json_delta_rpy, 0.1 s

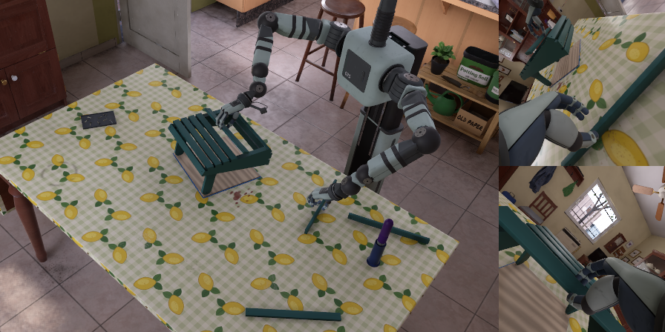R 638 -136 191, 42 7 -91, 91 1 42, 21, tips 13 24 104, 20 58 105, 5 59 105, -8 36 46. L 452 293 55, -1 -1 -100, -53 85 0, 30, tips 12 -18 104, 20 -60 105, 5 -60 105, -8 -34 55. Base. Camera 1400 1222 1449, -40 -61 -69, -87 49 7

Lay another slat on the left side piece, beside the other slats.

{"right": {"position": {"x": 0.4, "y": 0.1, "z": -1.1}, "rotation": {"roll": -0.1, "pitch": 0.1, "yaw": -0.5}, "grip": 0.09}}
